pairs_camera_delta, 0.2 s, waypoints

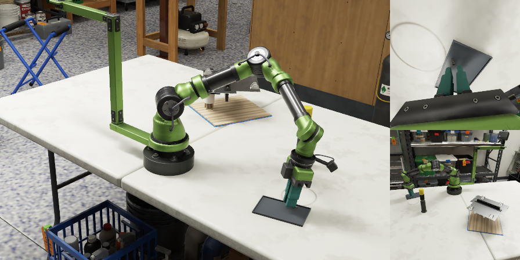R 274 203 1521, -17 90 41, 15 43 -89, 13. Camera 1618, 3 -90 -43

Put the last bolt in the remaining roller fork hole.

position x=+0 y=+1 z=+0 rotation rx=+0.0 ry=-0.6 rz=-0.3
